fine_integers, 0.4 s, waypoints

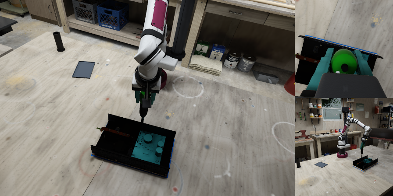R 337 82 962, -29 -9 -95, -28 96 0, 37. Camera 760 214 1432, -67 -20 -72, -36 93 8
33742,8158,96242,4019,-28054,677,3706

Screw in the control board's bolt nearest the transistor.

33742,8161,95842,4029,-28077,611,2034
